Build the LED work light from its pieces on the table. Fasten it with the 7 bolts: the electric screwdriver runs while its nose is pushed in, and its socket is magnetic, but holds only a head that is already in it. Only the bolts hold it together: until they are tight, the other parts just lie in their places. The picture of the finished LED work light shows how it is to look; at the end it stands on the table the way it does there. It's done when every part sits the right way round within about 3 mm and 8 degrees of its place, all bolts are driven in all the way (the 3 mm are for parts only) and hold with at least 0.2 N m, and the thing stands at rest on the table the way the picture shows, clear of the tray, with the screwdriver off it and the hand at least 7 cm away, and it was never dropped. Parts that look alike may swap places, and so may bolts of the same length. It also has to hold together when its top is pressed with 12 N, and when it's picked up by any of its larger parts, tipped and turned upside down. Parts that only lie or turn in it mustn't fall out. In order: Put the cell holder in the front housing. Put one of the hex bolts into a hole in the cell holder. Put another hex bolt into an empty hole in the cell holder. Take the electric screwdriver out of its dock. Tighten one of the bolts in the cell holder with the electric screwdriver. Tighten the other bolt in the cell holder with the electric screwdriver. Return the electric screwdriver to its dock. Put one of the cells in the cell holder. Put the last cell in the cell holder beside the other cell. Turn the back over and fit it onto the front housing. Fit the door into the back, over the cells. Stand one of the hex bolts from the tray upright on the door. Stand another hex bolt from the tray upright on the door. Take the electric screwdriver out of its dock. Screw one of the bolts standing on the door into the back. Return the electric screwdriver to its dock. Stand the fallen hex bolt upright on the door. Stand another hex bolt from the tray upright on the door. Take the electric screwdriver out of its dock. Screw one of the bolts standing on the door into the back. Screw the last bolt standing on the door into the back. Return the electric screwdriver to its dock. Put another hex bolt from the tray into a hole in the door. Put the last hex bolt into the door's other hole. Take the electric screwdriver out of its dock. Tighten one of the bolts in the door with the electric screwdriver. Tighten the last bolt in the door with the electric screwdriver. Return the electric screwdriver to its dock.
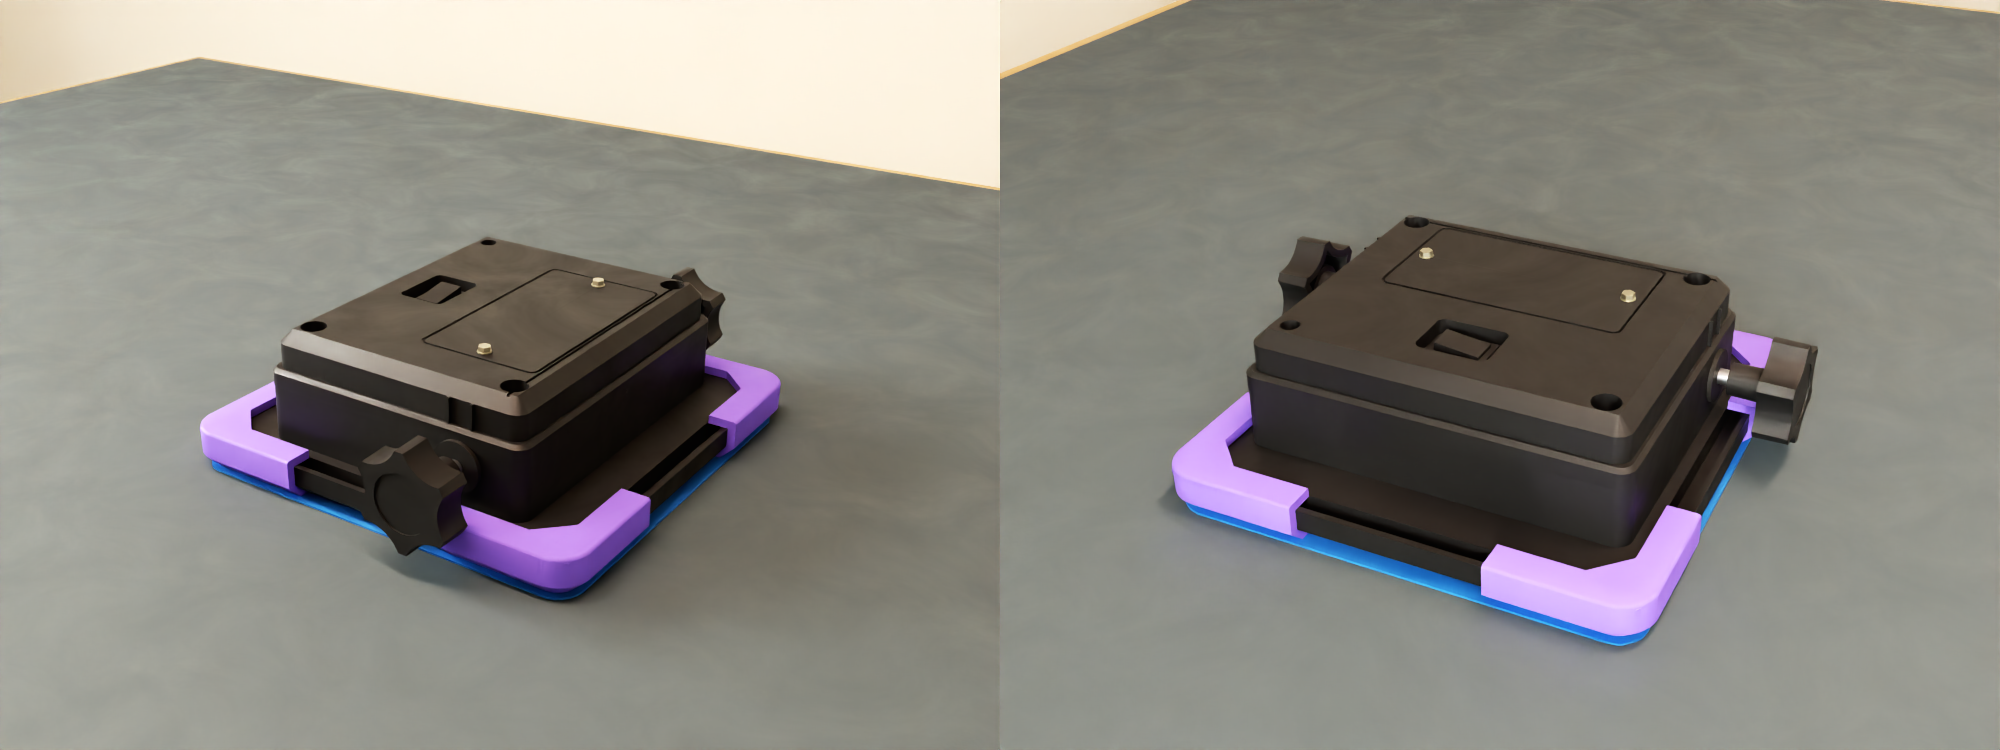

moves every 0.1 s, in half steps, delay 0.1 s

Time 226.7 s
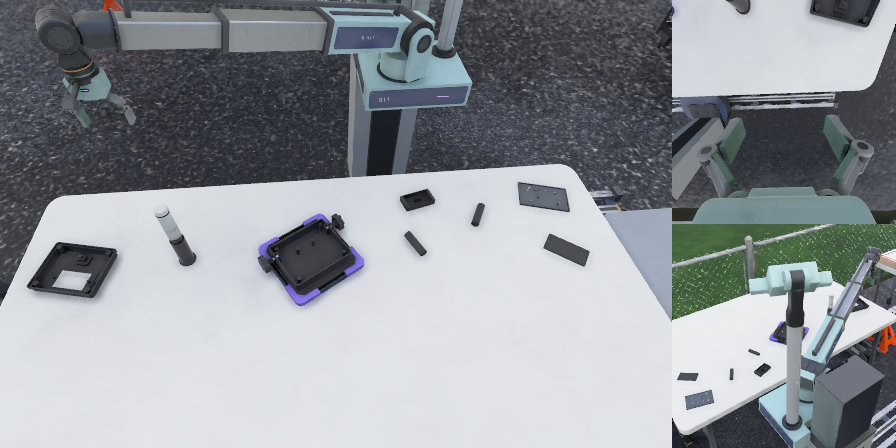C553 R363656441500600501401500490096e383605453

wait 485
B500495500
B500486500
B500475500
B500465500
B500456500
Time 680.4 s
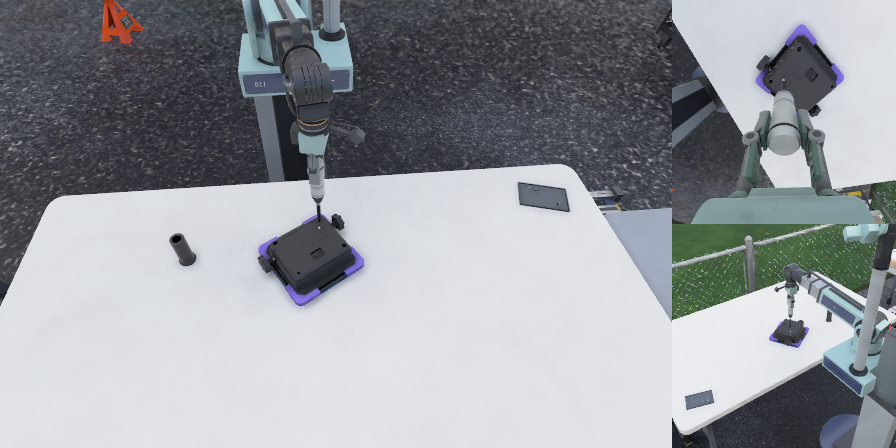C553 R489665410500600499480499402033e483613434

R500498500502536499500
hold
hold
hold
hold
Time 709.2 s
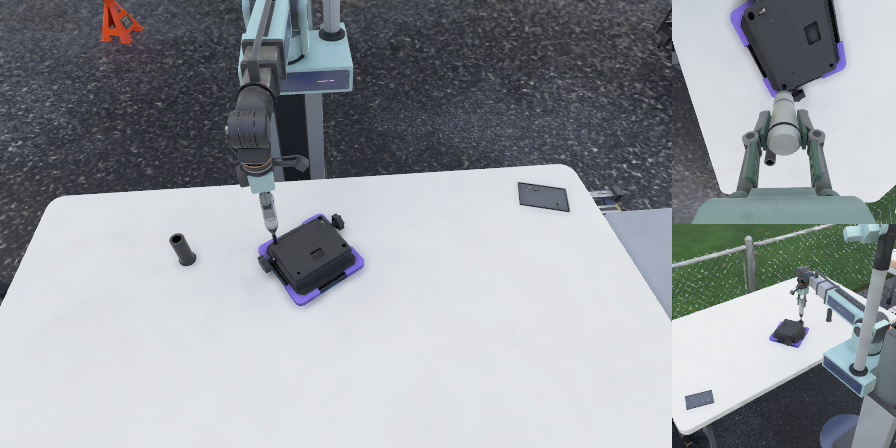C553 R460682398501600500525500403033e459627422

hold
hold
hold
hold
hold
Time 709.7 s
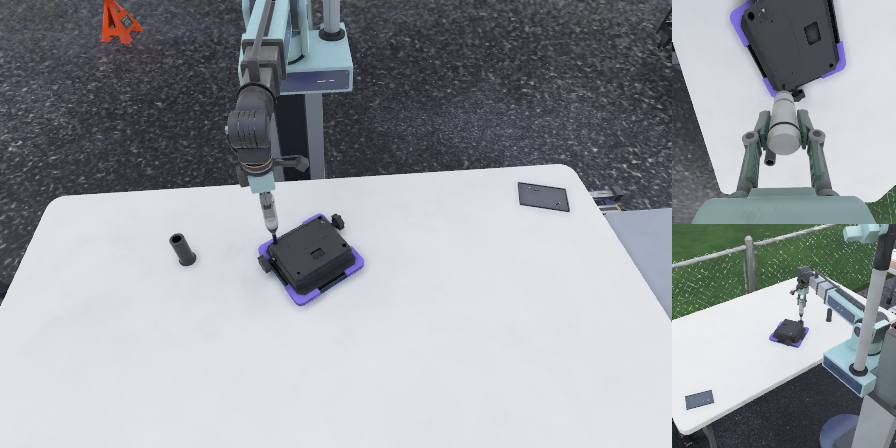C553 R460682398501600500525500403034e459627422

hold
hold
hold
hold
hold
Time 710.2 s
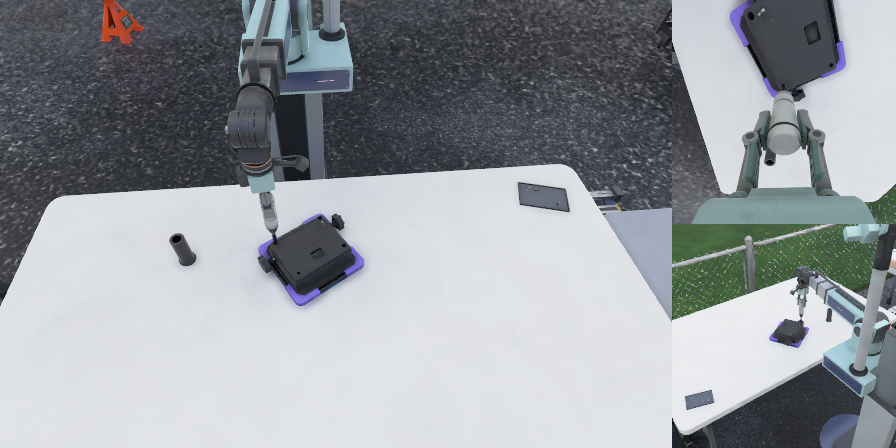C553 R460682398501600500525500403034e459627422

hold
hold
hold
hold
hold
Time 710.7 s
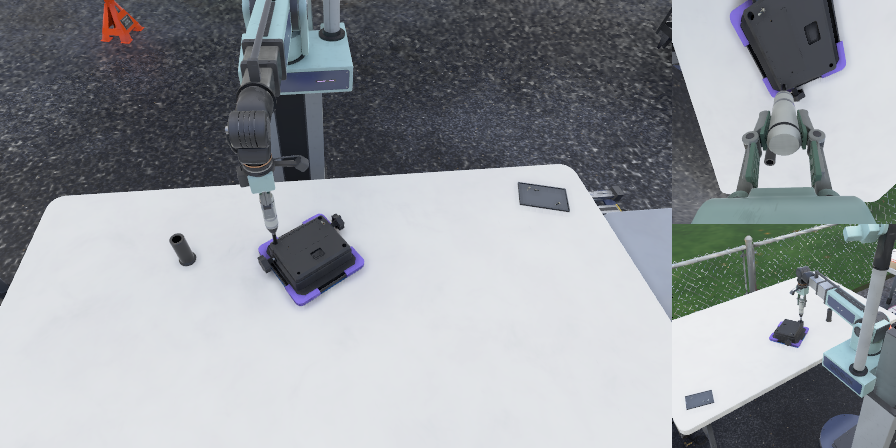C553 R460682398501600500525500403034e459627422

hold
hold
hold
hold
hold
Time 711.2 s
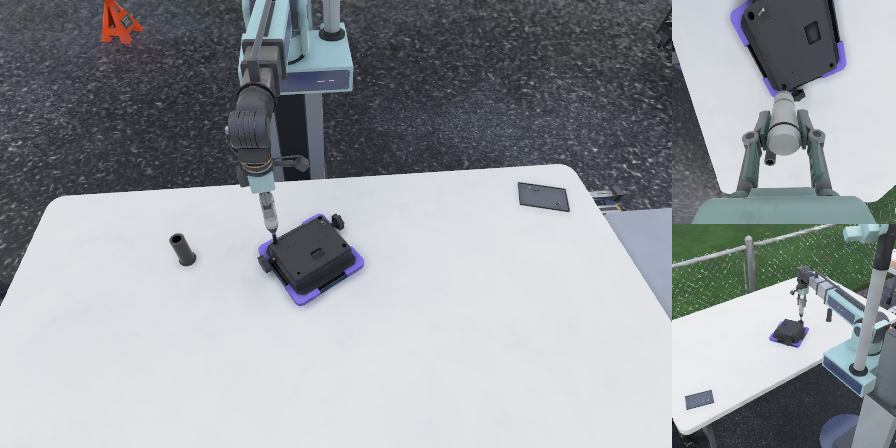C553 R460682398501600500525500403034e459627422

hold
hold
R499500498
R499496498
hold
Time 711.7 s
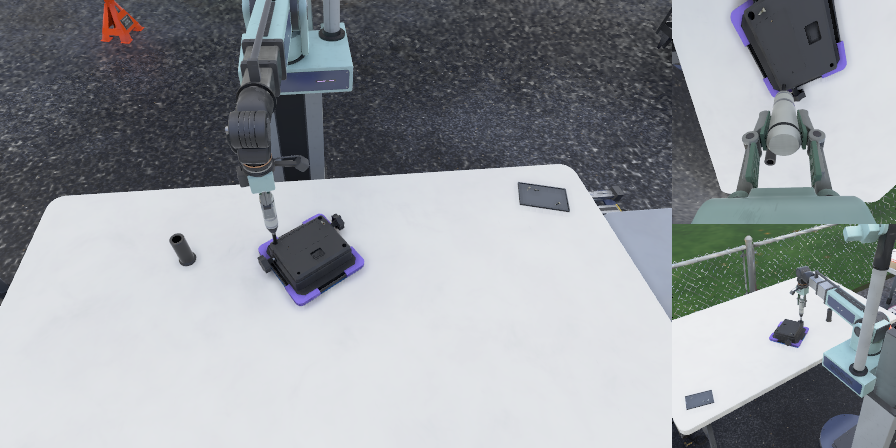C553 R460681398501600500525500403034e459626422

hold
R500506500
R500508500
hold
R499506498
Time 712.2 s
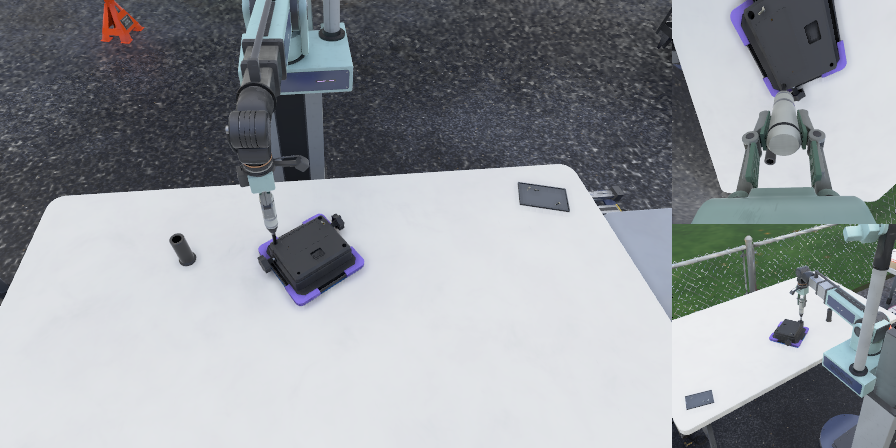C553 R460682398500600500525500403034e459627422

hold
hold
hold
hold
hold
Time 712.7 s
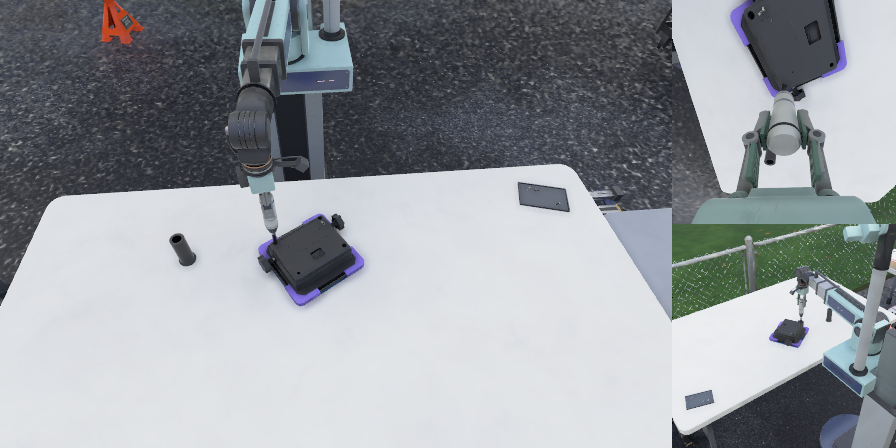C553 R460682397501600501525500403034e459627422

hold
hold
hold
hold
hold
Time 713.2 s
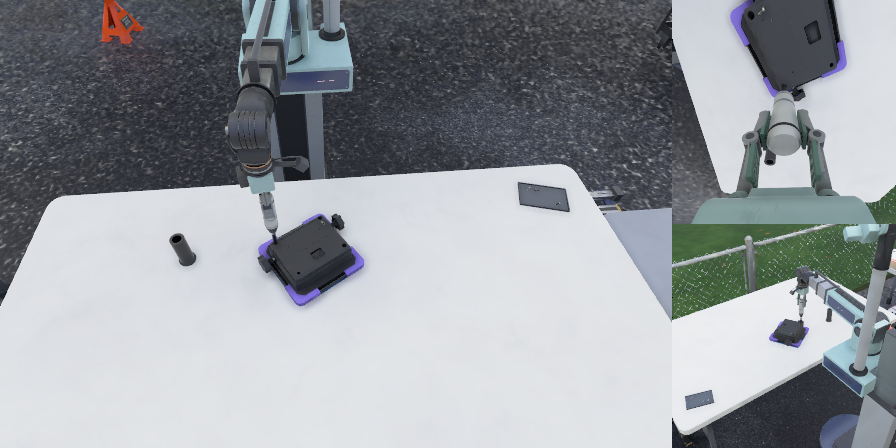C553 R460682397501600500525500403034e459627422

hold
hold
hold
hold
hold
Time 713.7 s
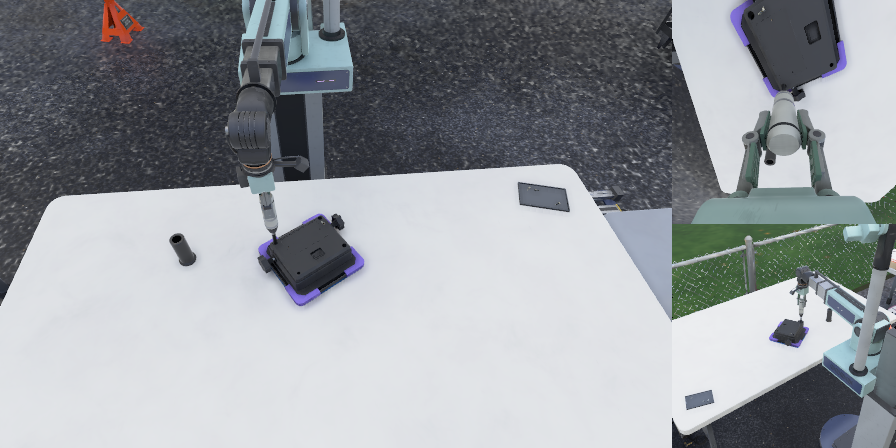C553 R460682397501600500525500403034e459627422

hold
hold
hold
hold
hold
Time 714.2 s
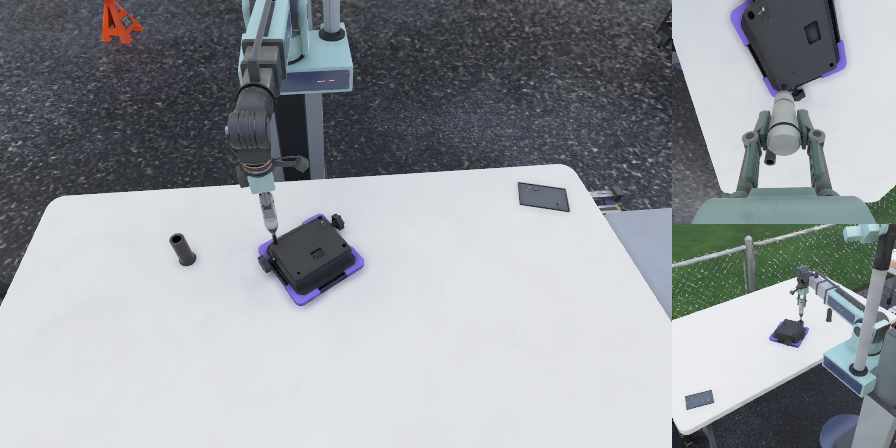C553 R460682397501600500525500403034e459627422

hold
hold
hold
hold
hold
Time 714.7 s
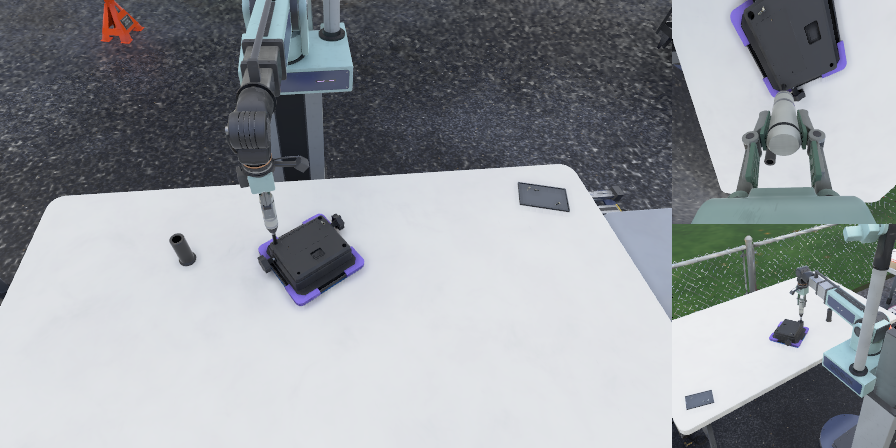C553 R460682397501600500525500403034e459627422

hold
hold
hold
hold
hold
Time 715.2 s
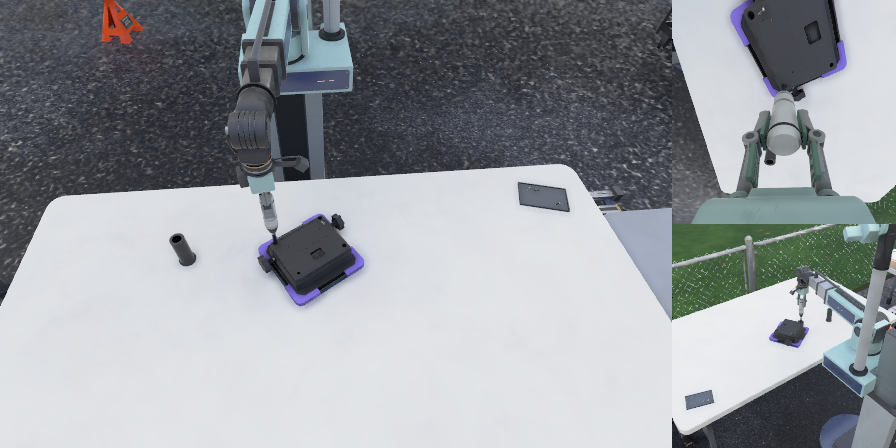C553 R460682397501600500525500403034e459627422

hold
hold
hold
hold
hold
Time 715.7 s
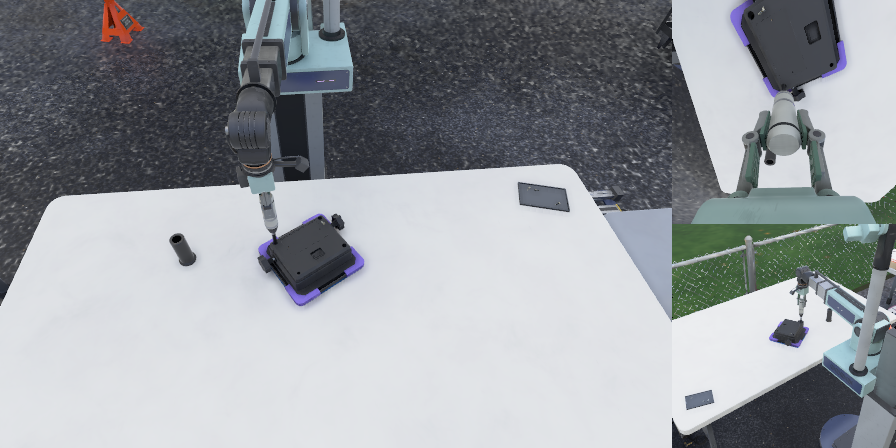C553 R460682397501600500525500403034e459627422

hold
hold
hold
hold
hold
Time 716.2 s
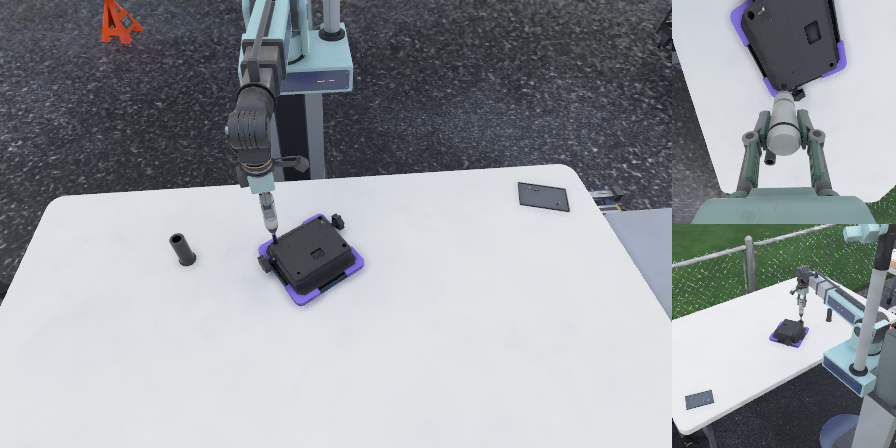C553 R460682397501600500525500403034e459627422

hold
hold
hold
hold
hold
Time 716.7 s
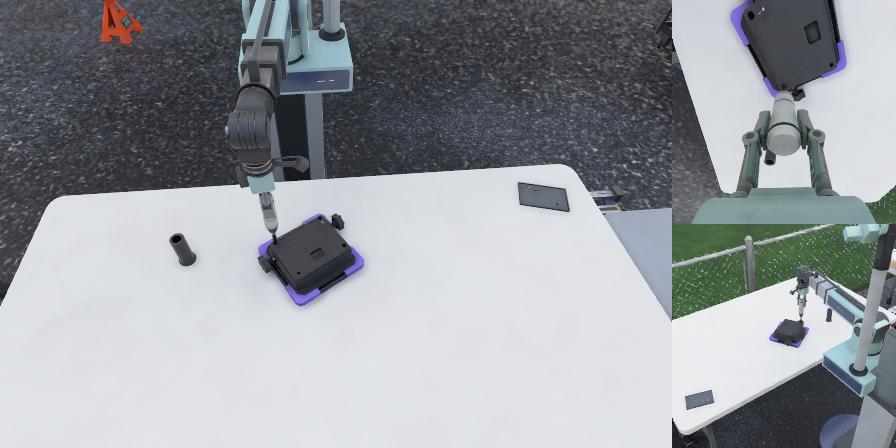C553 R460682397501600500525500403034e459627422

hold
hold
hold
hold
hold
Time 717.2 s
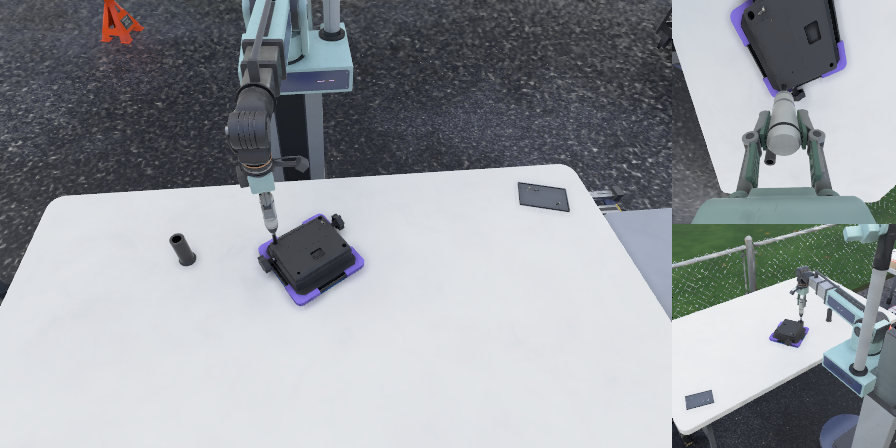C553 R460682397501600500525500403034e459627422

hold
hold
hold
hold
hold
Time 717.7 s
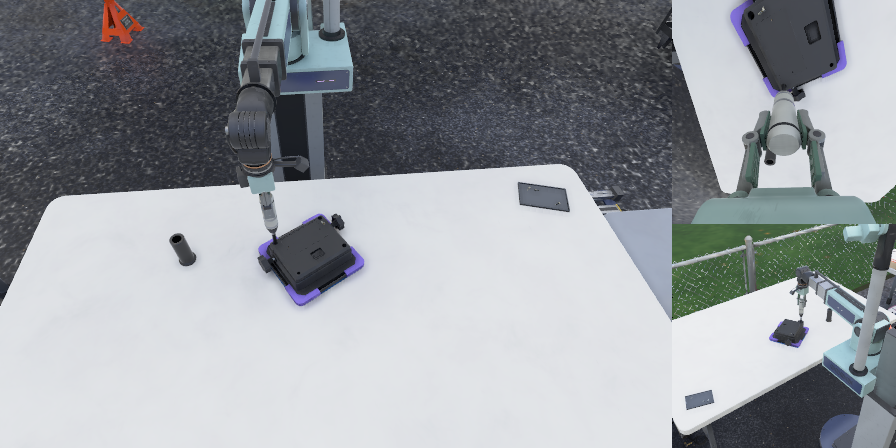C553 R460682397501600500525500403034e459627422

hold
hold
hold
hold
hold
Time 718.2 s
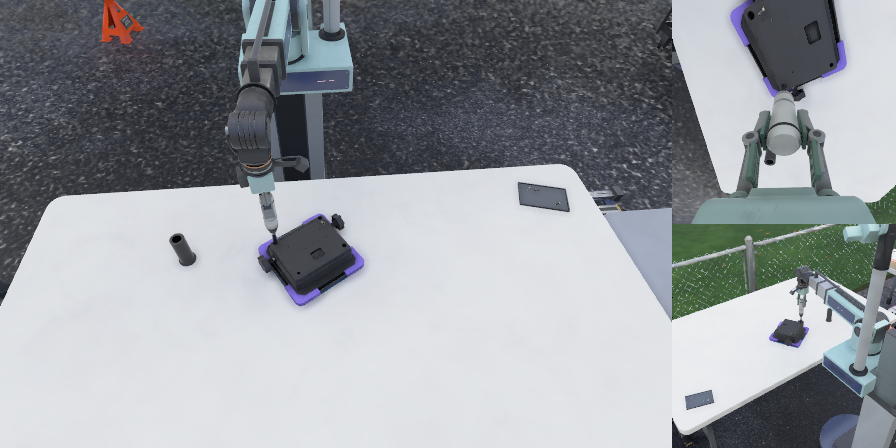C553 R460682397501600500525500403034e459627422

hold
hold
hold
hold
hold
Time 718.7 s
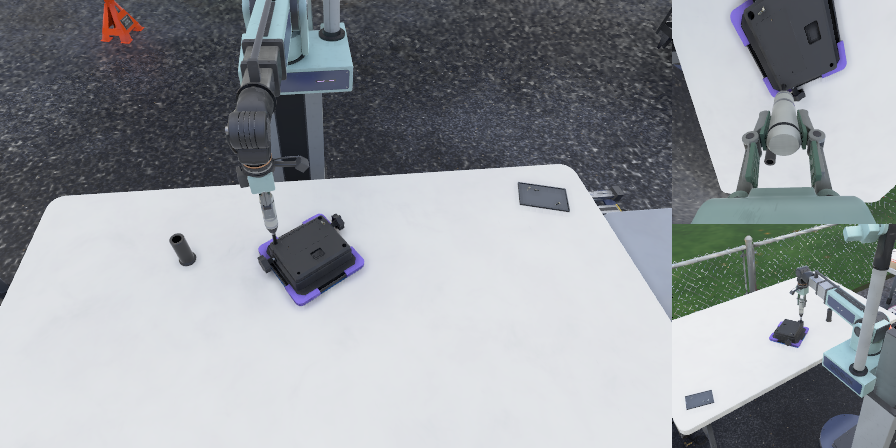C553 R460682397501600500525500403034e459627422

hold
hold
hold
hold
hold
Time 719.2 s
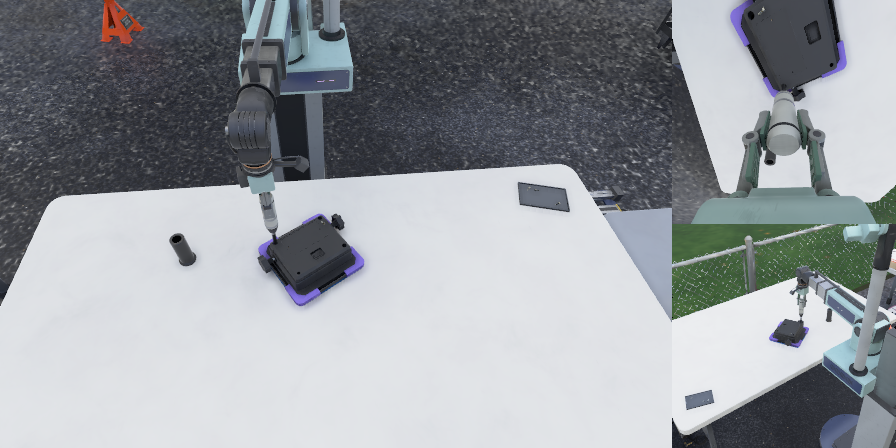C553 R460682397501600500525500403034e459627422

hold
hold
hold
hold
hold
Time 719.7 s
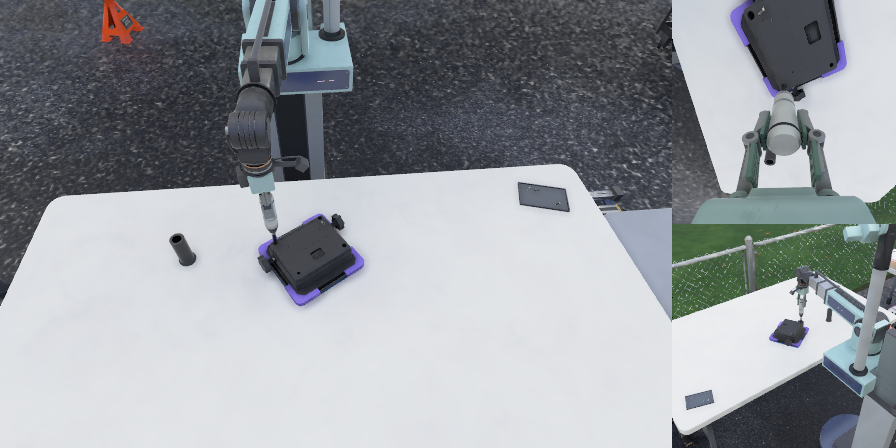C553 R460682397501600500525500403034e459627422

hold
hold
hold
hold
hold
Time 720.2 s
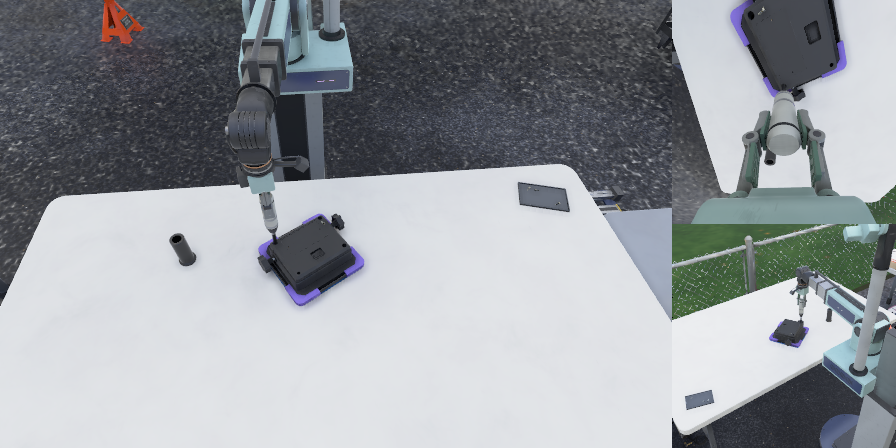C553 R460682397501600500525500403034e459627422

hold
hold
hold
hold
hold
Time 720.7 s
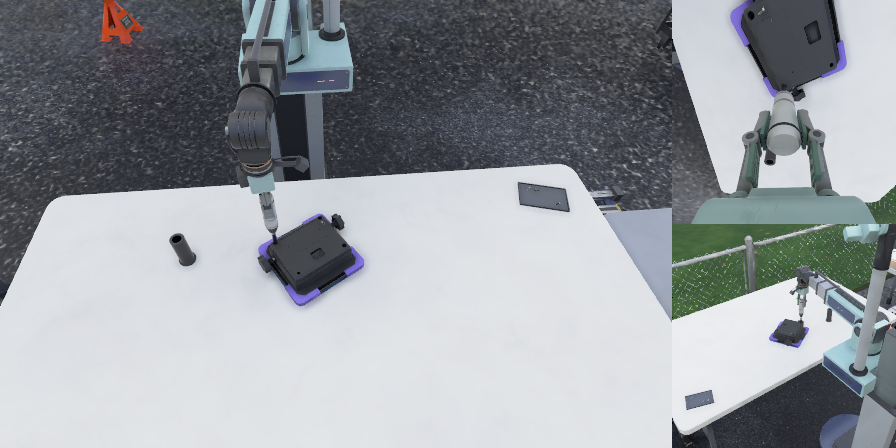C553 R460682397501600500525500403034e459627422

hold
hold
hold
hold
hold
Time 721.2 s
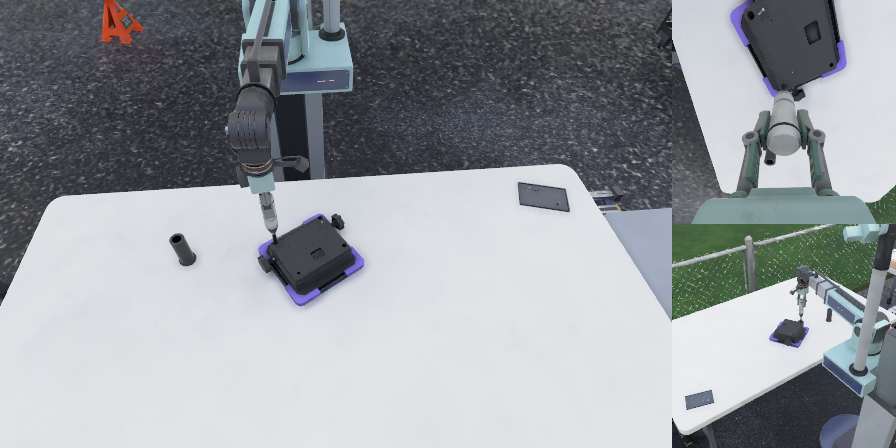C553 R460682397501600500525500403034e459627422

hold
hold
hold
hold
hold
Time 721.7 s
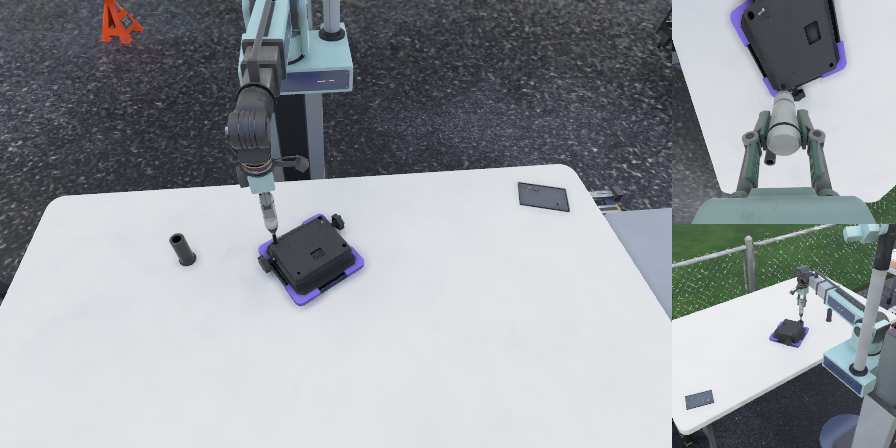C553 R460682397501600500525500403034e459627422

hold
hold
hold
hold
hold
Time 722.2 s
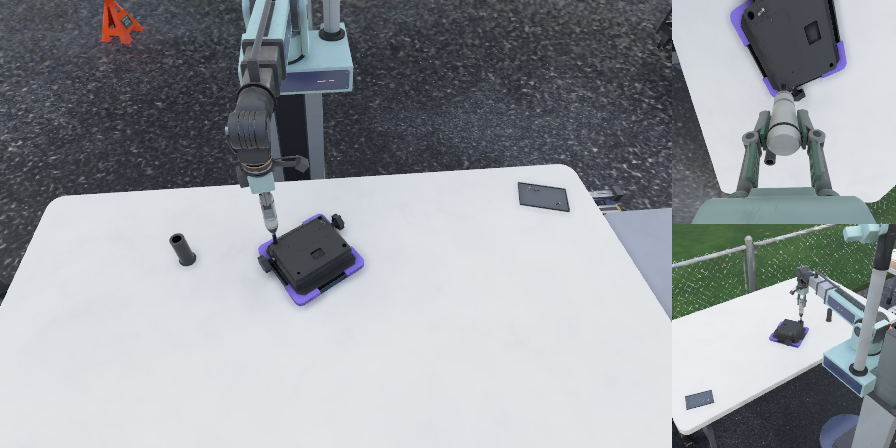C553 R460682397501600500525500403034e459627422

hold
hold
hold
hold
hold
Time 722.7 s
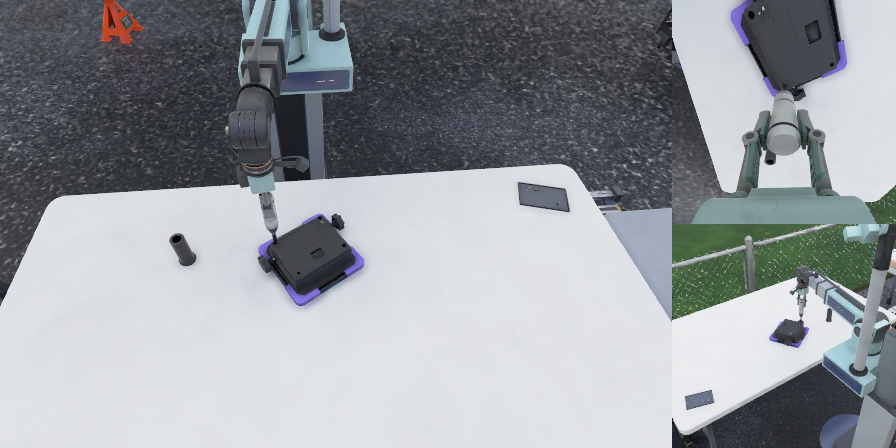C553 R460682397500600501525501403034e459627422

hold
hold
hold
hold
R500506500
